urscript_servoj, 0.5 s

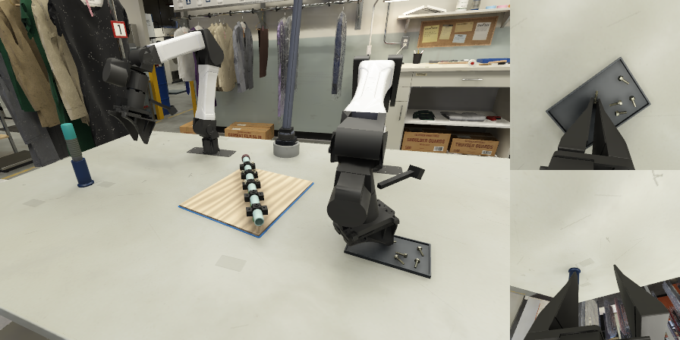R joints -23 -13 116 53 88 -4, 312 -402 127, 40 -13 -91, 31 95 0, 61. L joints 4 49 63 78 103 -50, 461 339 18, -16 23 -96, 82 57 0, 8. Camera 971 268 381, -84 -35 -41, -37 93 -4
servoj([-0.3961, -0.2333, 2.0223, 0.9265, 1.5338, -0.0769]) # right
rq_move(46) # right
servoj([0.0761, 0.8532, 1.1064, 1.3679, 1.7905, -0.8656]) # left
rq_move(228) # left

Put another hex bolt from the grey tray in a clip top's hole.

servoj([0.0835, 0.8235, 1.0880, 1.3845, 1.7598, -0.8572]) # left
rq_move(255) # left
